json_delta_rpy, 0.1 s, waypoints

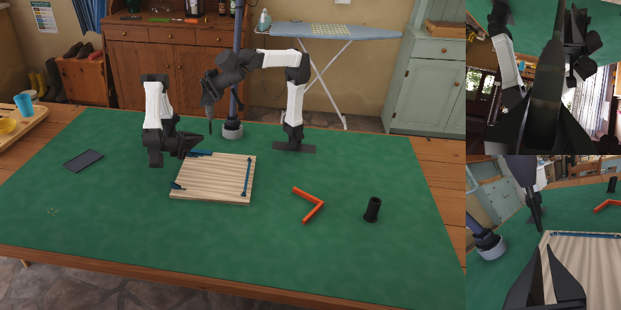R 286 -77 152, -40 89 -23, 91 41 -1, 12. L 270 -62 301, -2 -86 -50, 100 -1 -2, 35. Camera 1441 267 916, -80 -15 -58, -18 98 0

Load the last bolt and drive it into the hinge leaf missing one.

{"right": {"position": {"x": 46.0, "y": -13.5, "z": -22.9}, "rotation": {"roll": -7.6, "pitch": -2.6, "yaw": -3.7}}, "left": {"position": {"x": 43.0, "y": -16.8, "z": -19.9}, "rotation": {"roll": -0.4, "pitch": 0.2, "yaw": 8.8}, "grip": 0.34}}
